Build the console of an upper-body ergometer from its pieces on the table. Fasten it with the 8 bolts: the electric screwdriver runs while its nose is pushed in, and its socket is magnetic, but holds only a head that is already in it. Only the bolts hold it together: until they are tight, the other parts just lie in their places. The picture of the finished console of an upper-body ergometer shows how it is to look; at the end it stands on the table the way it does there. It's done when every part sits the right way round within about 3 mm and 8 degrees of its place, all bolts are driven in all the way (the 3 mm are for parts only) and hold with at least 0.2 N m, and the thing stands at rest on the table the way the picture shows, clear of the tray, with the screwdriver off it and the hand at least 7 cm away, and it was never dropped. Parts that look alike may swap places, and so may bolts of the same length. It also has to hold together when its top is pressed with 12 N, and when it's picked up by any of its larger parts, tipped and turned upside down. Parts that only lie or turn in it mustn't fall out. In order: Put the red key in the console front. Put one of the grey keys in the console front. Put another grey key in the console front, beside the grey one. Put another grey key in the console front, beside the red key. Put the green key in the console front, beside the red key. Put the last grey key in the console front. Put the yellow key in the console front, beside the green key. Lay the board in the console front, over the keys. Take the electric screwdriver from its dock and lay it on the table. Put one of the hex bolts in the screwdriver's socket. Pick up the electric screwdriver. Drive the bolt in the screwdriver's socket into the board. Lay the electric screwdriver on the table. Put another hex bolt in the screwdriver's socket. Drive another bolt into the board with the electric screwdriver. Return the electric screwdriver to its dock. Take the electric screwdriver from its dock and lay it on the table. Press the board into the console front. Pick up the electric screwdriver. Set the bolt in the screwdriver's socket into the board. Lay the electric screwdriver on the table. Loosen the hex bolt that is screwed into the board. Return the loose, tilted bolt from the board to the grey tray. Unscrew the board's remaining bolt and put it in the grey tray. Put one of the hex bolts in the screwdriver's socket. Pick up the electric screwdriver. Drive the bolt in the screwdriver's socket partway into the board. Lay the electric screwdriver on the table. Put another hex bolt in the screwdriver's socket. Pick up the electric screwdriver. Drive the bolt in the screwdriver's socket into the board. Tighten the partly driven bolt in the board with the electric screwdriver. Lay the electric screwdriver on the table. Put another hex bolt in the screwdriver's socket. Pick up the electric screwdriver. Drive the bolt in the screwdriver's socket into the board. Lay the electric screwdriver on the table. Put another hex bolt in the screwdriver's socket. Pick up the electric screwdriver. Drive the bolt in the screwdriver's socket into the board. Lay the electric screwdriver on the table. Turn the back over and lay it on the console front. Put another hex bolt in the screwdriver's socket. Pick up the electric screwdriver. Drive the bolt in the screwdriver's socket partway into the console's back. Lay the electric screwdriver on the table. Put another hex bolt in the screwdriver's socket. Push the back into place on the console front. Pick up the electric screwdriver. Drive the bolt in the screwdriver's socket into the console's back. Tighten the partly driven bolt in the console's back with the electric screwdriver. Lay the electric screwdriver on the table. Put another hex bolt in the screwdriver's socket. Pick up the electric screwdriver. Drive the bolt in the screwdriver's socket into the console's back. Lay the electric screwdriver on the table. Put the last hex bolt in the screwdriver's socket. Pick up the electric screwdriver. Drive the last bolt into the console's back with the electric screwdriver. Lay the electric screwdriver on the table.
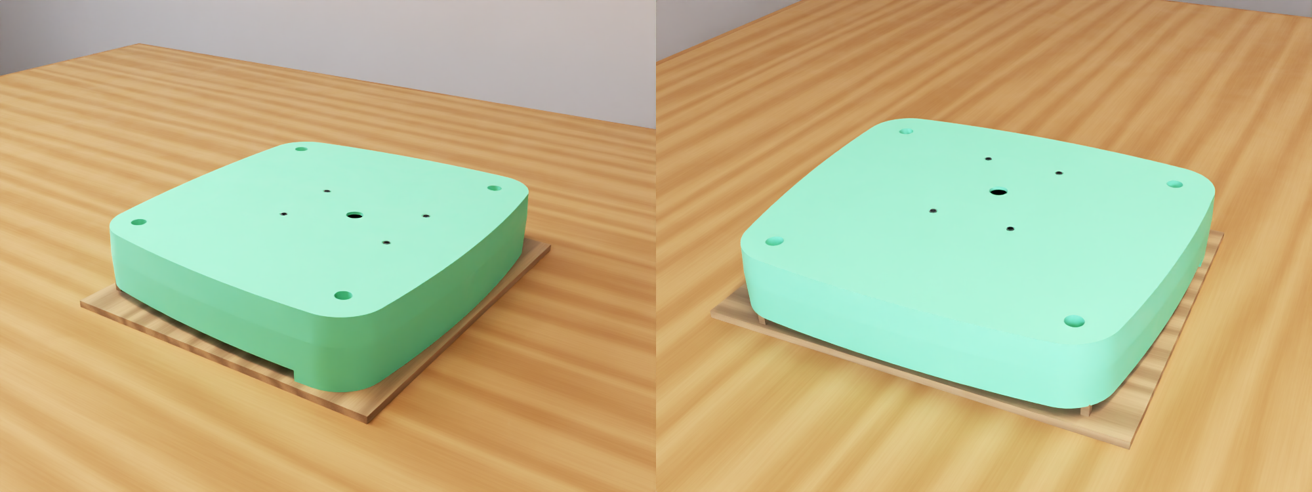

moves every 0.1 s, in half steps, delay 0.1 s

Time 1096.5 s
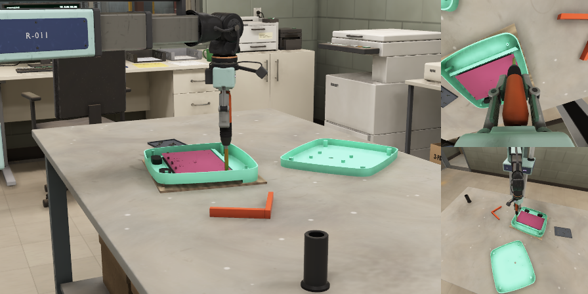C513 R501579643500600500494500400030e482519626

hold
hold
hold
hold
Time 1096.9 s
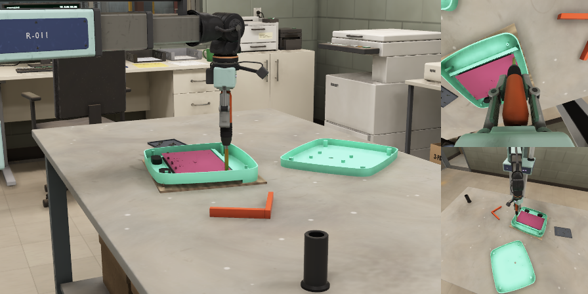C513 R501579643500600500494500400030e483519626

hold
hold
hold
hold
